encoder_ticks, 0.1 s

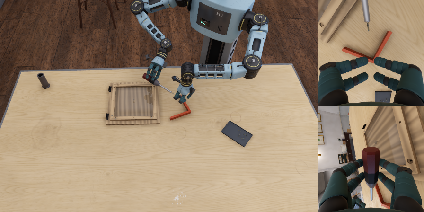R joints 56 59 -92 129 -9 -65 -92, 508 -157 875, 88 11 -46, -45 -10 -89, 25, tips 18 -20 131, 19 21 130, -19 22 130, -19 -20 130. L joints 79 23 -87 82 80 -87 50, 516 75 862, 0 0 -100, -99 13 0, 9, tips 19 13 109, 19 -13 109, -19 -13 109, -19 13 109. Torso joints 663. Base. Camera 1314 446 1995, -49 -33 -81, -57 82 1
2681,2715,1007,3515,1941,1314,1002,25,18,-20,131,19,21,130,-19,22,130,-19,-20,130,2947,2315,1062,2977,2956,1055,2622,9,19,13,109,19,-13,109,-19,-13,109,-19,13,109,663,0,0,2048

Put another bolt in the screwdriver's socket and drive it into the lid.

2723,2685,993,3501,1931,1303,894,10,19,4,121,18,-17,108,-19,-18,107,-18,17,109,2960,2396,1041,3029,2963,1068,2498,9,19,13,108,19,-13,109,-19,-13,109,-19,13,109,659,0,0,2048
